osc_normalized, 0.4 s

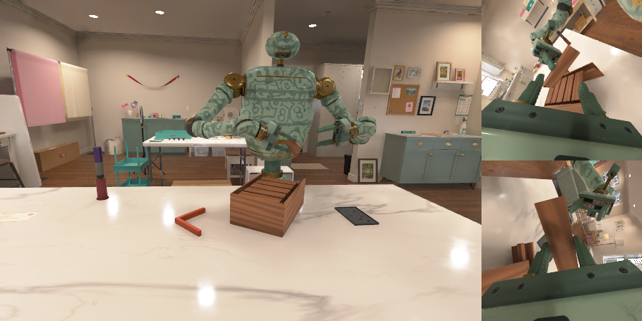R 390 -25 258, -2 93 -36, 17 36 92, 43. L 375 103 288, -1 -97 -22, -48 20 -85, 64. Base. Camera 1358 -336 417, -97 11 -23, 10 99 2

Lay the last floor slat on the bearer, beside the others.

[-0.052, -0.026, -0.207, -0.560, -0.501, 0.326, 0.41, 0.005, 0.386, -0.186, 0.587, -0.062, -0.033, -0.16, 0.000, 0.000, 0.000]
